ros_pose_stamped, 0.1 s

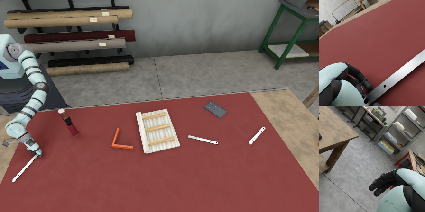R 642 -444 297, 6 11 -99, 100 0 6, 58, tips 12 4 104, 18 75 105, 3 74 105. L 694 370 -2, 20 -6 -98, -45 -89 -4, 15, tips 14 -20 90, 14 -58 91, 5 -37 63. Base. Camera 1239 1033 981, -66 8 -75, 11 99 1
right_pose: {position: {x: 0.6418, y: -0.4444, z: 0.2974}, orientation: {x: -0.704, y: -0.707, z: -0.060, w: 0.019}}
right_gripper: {position: 0.0579}
right_thumb: {thumb_x: 0.0124, thumb_y: 0.0039, thumb_z: 0.1043}
right_index: {index_x: 0.0179, index_y: 0.0745, index_z: 0.1052}
right_middle: {middle_x: 0.0033, middle_y: 0.0743, middle_z: 0.1050}
left_pose: {position: {x: 0.6941, y: 0.3701, z: -0.0022}, orientation: {x: 0.967, y: -0.234, z: 0.105, w: 0.007}}
left_gripper: {position: 0.0147}
left_thumb: {thumb_x: 0.0139, thumb_y: -0.0201, thumb_z: 0.0900}
left_index: {index_x: 0.0143, index_y: -0.0581, index_z: 0.0911}
left_middle: {middle_x: 0.0051, middle_y: -0.0366, middle_z: 0.0625}
base: {forward: 0.0000, left: 0.0000, turn_left: 0.000}

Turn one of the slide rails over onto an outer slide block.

right_pose: {position: {x: 0.6425, y: -0.4441, z: 0.2972}, orientation: {x: -0.704, y: -0.707, z: -0.059, w: 0.019}}
right_gripper: {position: 0.0582}
right_thumb: {thumb_x: 0.0124, thumb_y: 0.0037, thumb_z: 0.1043}
right_index: {index_x: 0.0175, index_y: 0.0750, index_z: 0.1050}
right_middle: {middle_x: 0.0035, middle_y: 0.0749, middle_z: 0.1050}
left_pose: {position: {x: 0.6942, y: 0.3709, z: -0.0043}, orientation: {x: 0.967, y: -0.233, z: 0.104, w: 0.006}}
left_gripper: {position: 0.0048}
left_thumb: {thumb_x: 0.0149, thumb_y: -0.0281, thumb_z: 0.0880}
left_index: {index_x: 0.0153, index_y: -0.0511, index_z: 0.0881}
left_middle: {middle_x: 0.0051, middle_y: -0.0366, middle_z: 0.0597}
base: {forward: 0.0000, left: -0.0001, turn_left: 0.000}
